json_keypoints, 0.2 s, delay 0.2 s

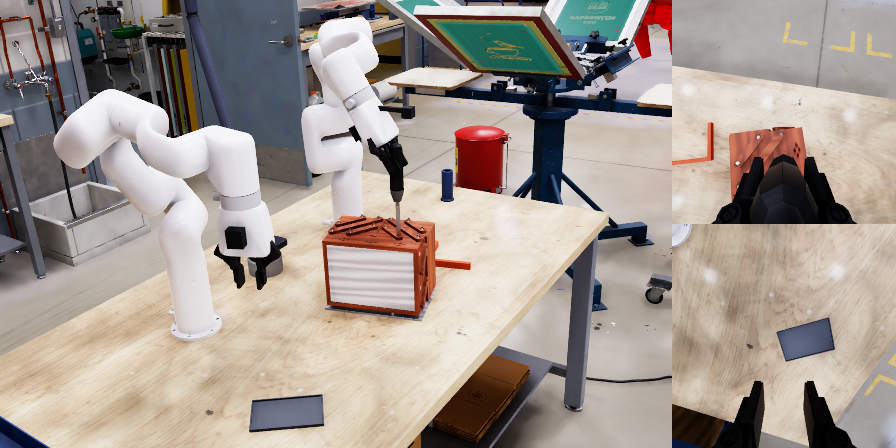R 400 -451 290, 0 0 -100, 92 40 0, 34. L 448 7 394, 50 8 -86, 16 -99 0, 34. Camera 1299 -1315 907, -57 73 -39, 80 59 -7
{"right": {"points": [400.3, -450.6, 409.9, 375.0, -461.6, 290.0, 424.9, -440.1, 289.8]}, "left": {"points": [388.5, -2.5, 497.4, 452.7, -19.5, 393.9, 444.0, 34.1, 393.8]}}

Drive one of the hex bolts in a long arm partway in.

{"left": {"points": [388.0, -3.1, 498.3, 449.7, -2.9, 394.9, 446.4, 16.8, 395.0]}}
